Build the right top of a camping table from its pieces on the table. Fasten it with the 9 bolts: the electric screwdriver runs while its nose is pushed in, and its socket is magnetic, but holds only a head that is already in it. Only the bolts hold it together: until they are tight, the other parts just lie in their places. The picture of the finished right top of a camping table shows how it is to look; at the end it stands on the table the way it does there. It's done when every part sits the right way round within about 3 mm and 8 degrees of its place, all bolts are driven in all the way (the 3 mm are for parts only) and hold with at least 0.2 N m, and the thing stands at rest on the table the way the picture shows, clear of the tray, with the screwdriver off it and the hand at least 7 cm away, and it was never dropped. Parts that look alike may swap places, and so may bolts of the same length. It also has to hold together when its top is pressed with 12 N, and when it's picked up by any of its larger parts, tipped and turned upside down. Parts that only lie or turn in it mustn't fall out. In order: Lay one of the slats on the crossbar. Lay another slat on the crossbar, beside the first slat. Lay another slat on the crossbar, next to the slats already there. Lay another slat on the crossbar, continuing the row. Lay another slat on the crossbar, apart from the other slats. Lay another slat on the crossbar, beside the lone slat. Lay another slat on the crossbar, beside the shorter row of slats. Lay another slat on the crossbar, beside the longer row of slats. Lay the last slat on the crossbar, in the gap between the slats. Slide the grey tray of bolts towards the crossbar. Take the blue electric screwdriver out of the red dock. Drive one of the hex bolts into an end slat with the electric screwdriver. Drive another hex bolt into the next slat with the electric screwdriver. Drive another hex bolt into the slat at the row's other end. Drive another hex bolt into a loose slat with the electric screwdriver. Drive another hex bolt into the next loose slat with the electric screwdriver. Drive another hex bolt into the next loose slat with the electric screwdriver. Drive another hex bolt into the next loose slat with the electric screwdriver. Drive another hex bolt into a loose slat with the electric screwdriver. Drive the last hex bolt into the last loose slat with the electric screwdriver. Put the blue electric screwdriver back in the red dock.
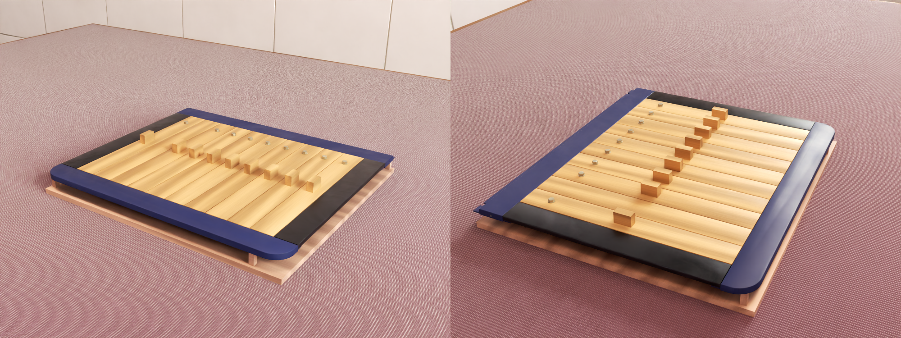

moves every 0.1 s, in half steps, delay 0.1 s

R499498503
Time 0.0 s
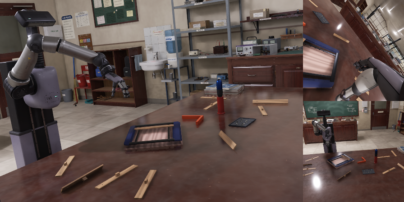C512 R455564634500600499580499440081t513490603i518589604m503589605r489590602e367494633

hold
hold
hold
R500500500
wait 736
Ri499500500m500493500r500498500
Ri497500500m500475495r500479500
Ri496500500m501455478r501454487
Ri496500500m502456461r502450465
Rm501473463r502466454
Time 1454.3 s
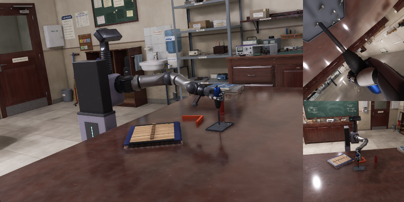C512 R577589652512513402599511513000t515540602i518548603m505535603r490541599e524570759

Rm499497498
Rm500500501
Rm500501502
Rm500500501
Rm500499500
Rm500499499
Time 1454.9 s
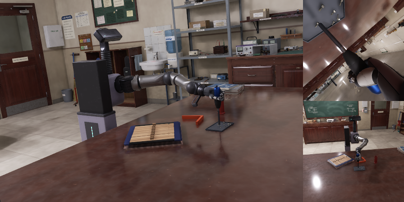C512 R577589652512513402599511513000t513541602i518548603m504535602r490545601e524570759

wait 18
Rm500500501
hold
hold
Rm500499500
hold
hold
hold
hold
hold
hold
R499494505498496504500
R501490509493490508500
R503482517487482517500
R504476523482476524500
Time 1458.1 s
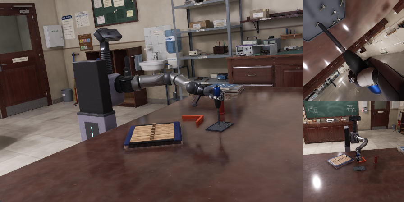C512 R578589652513512402598513515000t513541602i518548603m504535603r490545601e524570759

R503472529478472529500e504514511
R502472531477470532500
R502472531478470534500
R503474533478470534500
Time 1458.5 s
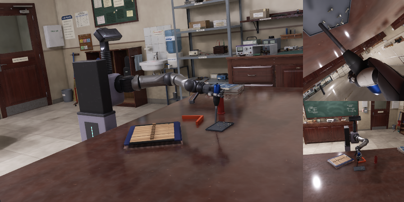C512 R578585656526504404592529526000t513541602i518548603m504535603r490545601e524572761

R507476535478468534500
R506480538478468534500
R510484541478468534500
R513490543478470534500
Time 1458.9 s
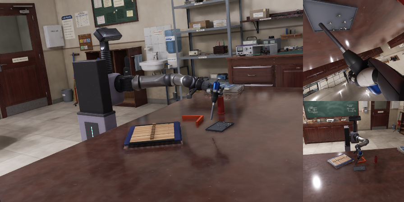C512 R580581661543498410579549536000t513541602i517548603m504535603r490545601e525573763

R519496545478470534500m500499499
R527502547478470534500
R534510550476470535500
R538518554476470535500m500500501
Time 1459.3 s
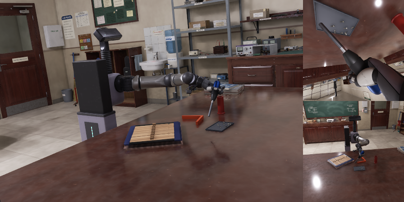C512 R583581668558497418562567541000t513541602i517549603m504535603r490545601e525575764

R542528557476470535500
R543534558475470533500
R539540556475468533500m500499499
R531546554476466530500
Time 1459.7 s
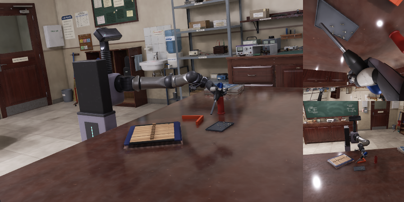C512 R590585676571498430540583539000t513541602i517549603m504536603r490545601e525578767

R520550551478464529500
R512552549479462528500m500500501
R501554546481460527500m500501501
R491556544485458525500
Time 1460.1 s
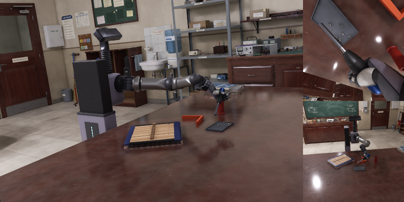C512 R595593685583503445519592533000t513541602i517549603m503536603r490545601e525581769

R482556545486458524500m500499500
R476554546487456521500m500499499
R474554543489456518500
R475556540491460517500
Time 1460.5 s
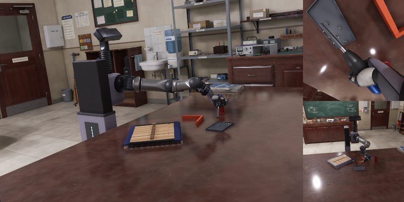C512 R593602692593510465499596527000t513541602i517549603m503536603r490545601e525585770

R480554530495470512500m500500501
R488550519
R493536508
R497520502499498503500
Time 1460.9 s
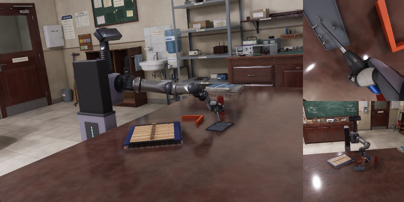C512 R591612697597516483488597522000t513541602i517549603m503536603r490545601e524589771

Rm501499499
hold
hold
Rm500497498
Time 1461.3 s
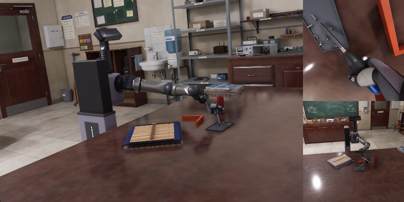C512 R590615697597516484487597522000t513541602i517549603m504536603r490545601e524590771

R498496501498500501500
hold
Rm500499500
Rm500500501
hold
Rm500499500
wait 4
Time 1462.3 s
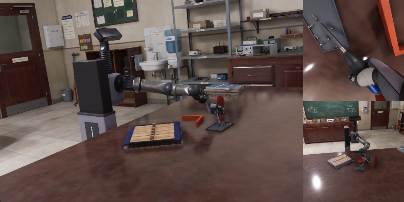C512 R590615697597516483487597521000t513541602i517549603m503536603r490545601e524590771

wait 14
Rm501499499
hold
Rm500498499
Rm500496498
hold
Rm501500500
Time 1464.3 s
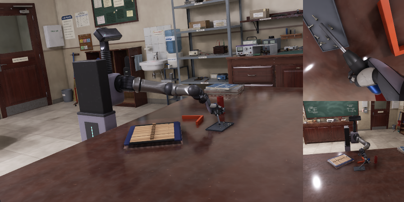C512 R590615697597516483487597521000t513541602i517549603m503536603r490545601e524590771

Rm500501501
hold
Rm500497498
hold
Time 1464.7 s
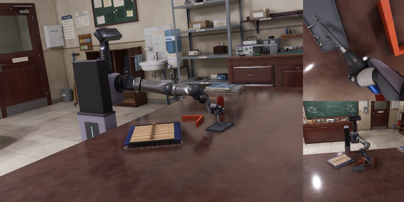C512 R590615697597516483487597521000t513541602i517549603m503536603r490545601e524590771

Rm501499499
Rm501501501
hold
Rm500497499
Rm500495497
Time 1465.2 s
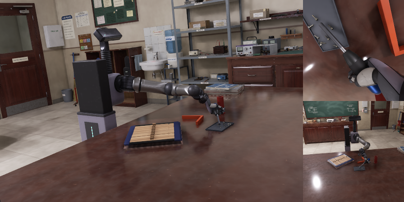C512 R590615697597516483487597521000t513541602i517549603m504537603r490545601e524590771

Rm500496498
Rm500498499
Rm500497498
Rm500501500
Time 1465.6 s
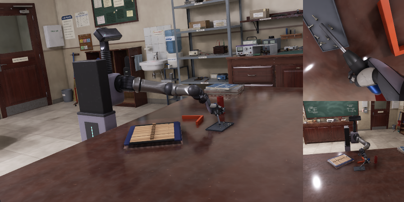C512 R590615697597516483487597521000t513541602i517549603m503535603r490545601e524590771

hold
Rm500499500
Rt499507497
hold
Rm501499500
hold
Rm501499499
Rm500496498
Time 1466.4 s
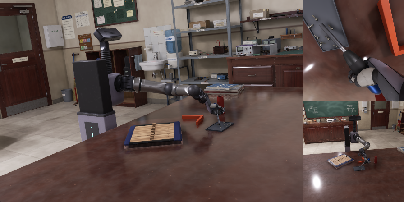C512 R590615697597516483487597521000t513541602i517549603m504536603r490545601e524590771

Rm500496497
Rm500497498
Rm500501501
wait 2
Rm501499499
Rm501498499
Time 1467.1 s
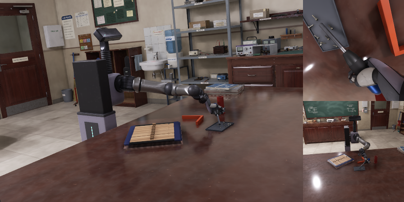C512 R590615697597516483487597521000t513541602i517549603m503536603r490545601e524590771

Rm501498498
Rm500496498
Rm500495497
Rm500496498
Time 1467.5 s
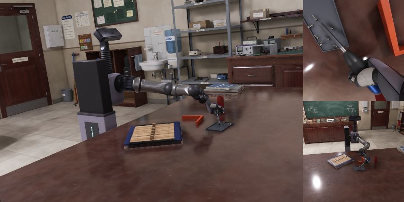C512 R590615697597516483487597521000t513541602i517549603m504536603r490545601e524590771

Rm500499500
Rm500497498
Rt498508497m500496498
Rm500499500
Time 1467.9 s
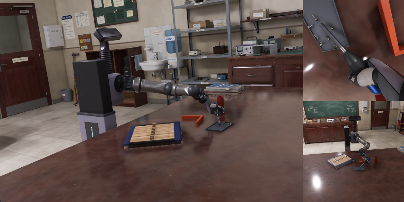C512 R590615697597516483487597521000t513541602i517549603m504535602r490545601e524590771

Rm500501501
Rm500502501
Rm501500500
Rm501498499
hold
R500500496m500496497
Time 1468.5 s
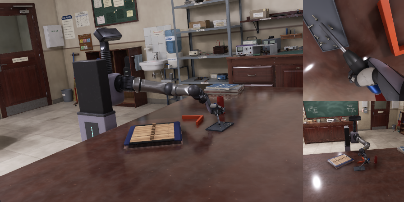C512 R590615697597516483487597521000t513541602i517549603m504536603r490545601e524590771

R500504488498502501500m500495497
R499508487
R499510491m500497498
R499508494m500499500
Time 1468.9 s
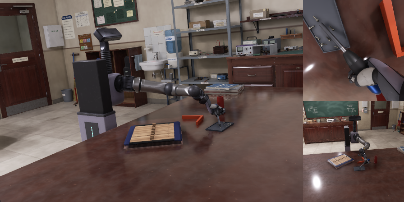C512 R591616696597516483487597521000t513541602i517549603m504535602r490545601e524590770

R498506497
hold
R497500499
hold
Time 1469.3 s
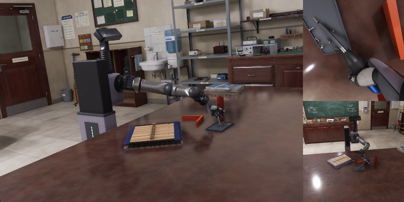C512 R591617695597516483487597521000t513541602i517549603m504536603r490545601e524590769

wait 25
Rm500499500
hold
hold
hold
hold
hold
hold
hold
hold
hold
hold
hold
hold
hold
hold
hold
hold
R497494502502500499500
R496492500503498498500
R495492499
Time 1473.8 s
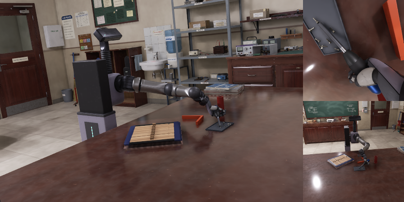C512 R591617695597516483488597521000t513541602i517549603m503536603r490545601e524590769

hold
R496496498500498500500
hold
R498498497
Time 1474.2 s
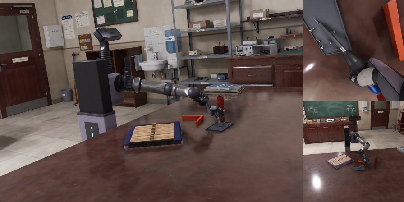C512 R590617694597516484488597522000t513541602i517549603m503536603r490545601e524590768

R498498497
R497496495
R499496494
R499496494
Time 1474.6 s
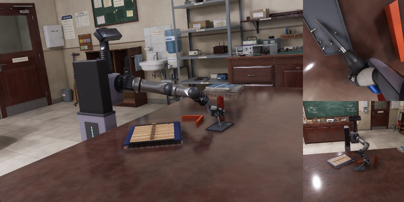C512 R590617693597515484488597521000t513541602i517549603m503536603r490545601e524590767

R498496492
R495496491503500501500
R494496490
R496494489
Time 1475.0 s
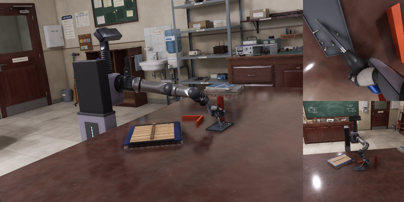C512 R590617692597516484488597522000t513541602i517549603m503536603r490545601e524589766

R496494486m501499499
R495494484
R496496481502500499500m500498499
R496496481m500496498
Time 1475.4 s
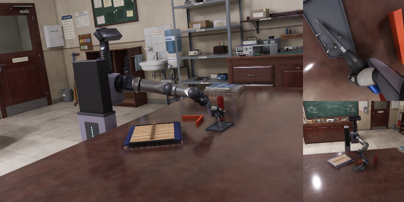C512 R590616689597516484488597523000t513541602i517549603m504536603r490545601e523589763

R497494479
R495494480m500499500
R494494478501500502500m500501501
R495496480
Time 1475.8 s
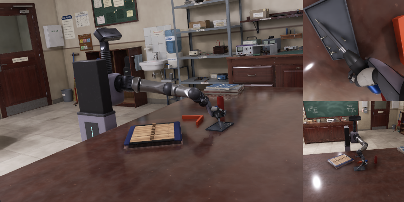C512 R589616686598515484489597523000t513541602i517549603m503536603r490545601e523588759

R497494479m501500500
R502494480500506500500m501498499
R510494481500512500500
R514496488500514500500m500496498
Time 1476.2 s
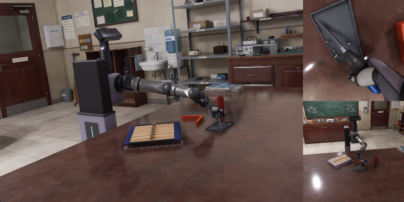C512 R589616682597516483489596524000t513541602i517549603m504536603r490545601e521586755

Rm500496497
Rm500497498
Rm501500501
Rm500501501
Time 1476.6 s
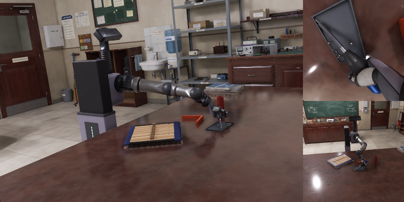C512 R591616680596515478490596524000t513541602i517549603m503535602r490545601e521586754

hold
Rm500497498
hold
Rm501499499
Rm501500500
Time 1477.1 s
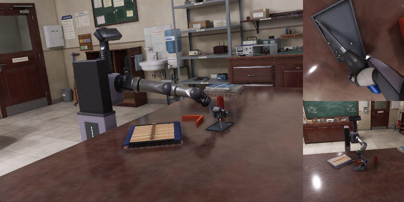C512 R591616680596515478490596525000t513541602i517549603m503536603r490545601e521586754

hold
Rm500497499
Rm500496498
hold
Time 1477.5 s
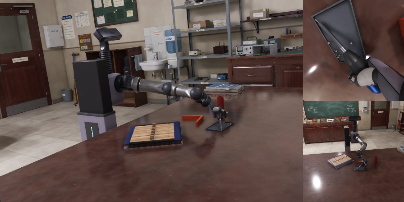C512 R591616680596515478490596525000t513541602i517549603m504536603r490545601e521586754

Rm501500500
hold
hold
Rm500496498
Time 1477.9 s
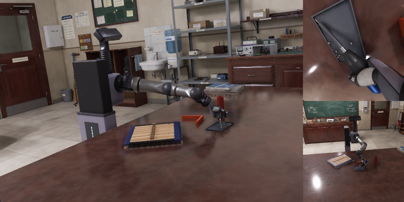C512 R591616680596515478490596525000t513541602i517549603m504537603r490545601e521586754

Rm500495497
Rm500497498
Rm501499500
Rm500497498
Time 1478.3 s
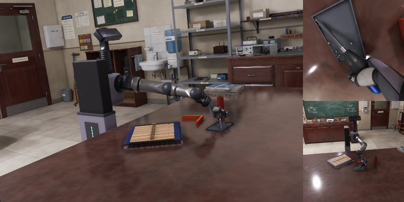C512 R591616680596515478490596525000t513541602i517549603m504536603r490545601e521586754

Rm500499500
Rm500497499
R498496501m500499500
R502496496500504500500
R506496494500508500500m501500500
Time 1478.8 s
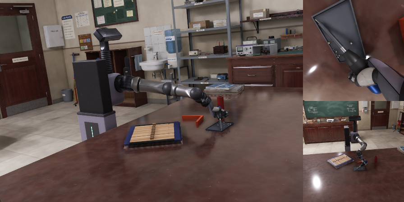C512 R591616680596515478490596525000t513541602i517549603m503536603r490545601e521586754

R509496492500510500500
R508496493498508501500m501499499
R504496495m500496498
R498498497m500496497
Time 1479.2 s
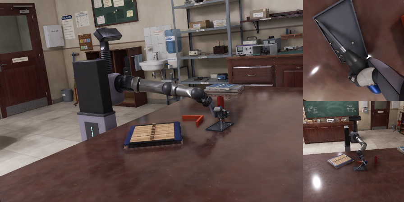C512 R593616679595515474491596525000t513541602i517549603m504536603r490545601e521586753

R496498498501502502500m500497498
R496498498m501501501
hold
R496498498
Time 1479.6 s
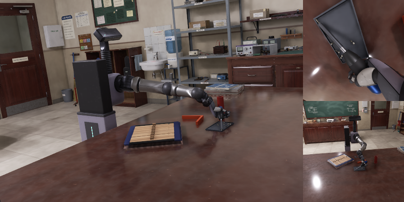C512 R593616678595516473491596525000t513541602i517549603m503536603r490545601e521586753

R495498496m500496498
R498496501m500495497
Rm500497498
Rm501500500
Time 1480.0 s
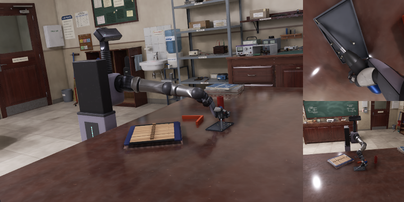C512 R593616678595516472491596525000t513541602i517549603m504536603r490545601e521586753

Rm500498499
Rm501499500
R497498502m501497499
Rm501498499
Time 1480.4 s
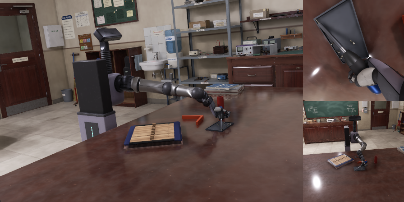C512 R593616678595516472491596525000t513541602i517549603m504536603r490545601e521586753

R497496502m500495497
R498492504m500494496
R500486507
R501480513
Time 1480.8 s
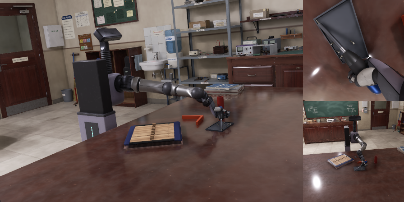C512 R593616678595516472491596525000t514541602i517549603m504535603r490545601e521586753

R502476520m500498499
R502476524m501500500
R503480521
Rm500499499
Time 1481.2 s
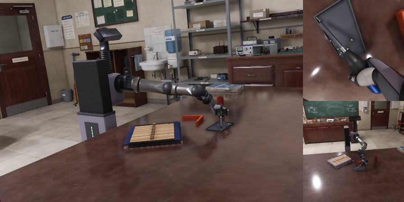C512 R593613681595516472491596525000t513541602i517549603m504536603r490545601e522586755

Rm500495497
hold
Rm500498500
Rm500500501
Rm500501501
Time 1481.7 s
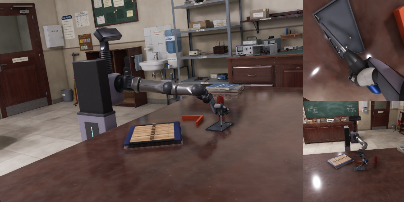C512 R594612682595516473491596525000t513541602i517549603m503536603r490545601e522586757

hold
Rm501499499
Rm501498499
Rm500497498
Rm500496497
Rm500496498
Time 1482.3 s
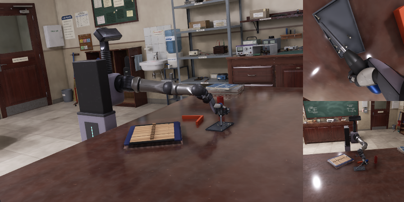C512 R594612682595516473491596525000t513541602i517549603m504536603r490545601e522586757

Rm500501501
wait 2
Rm501499500
Rm501498499
hold
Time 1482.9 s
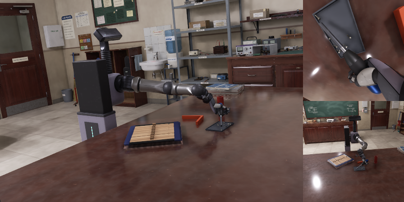C512 R594612682595516473491596525000t513541602i517549603m503537603r490545601e522586757

Rm500496498
Rm500496497
Rm500497498
Rm501500500
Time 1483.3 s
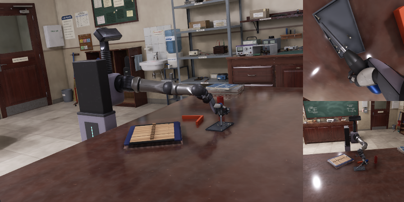C512 R594612682595516473491596525000t513541602i517549603m503536603r490545601e522586757

Rm500501501
Rm501500500
Rm500497499
hold
Rm500496498
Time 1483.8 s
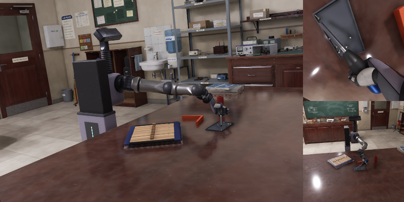C512 R594612682595516473491596525000t513541602i517549603m504537603r490545601e522586757

Rm500499500
Rm501501500
hold
Rm501499500
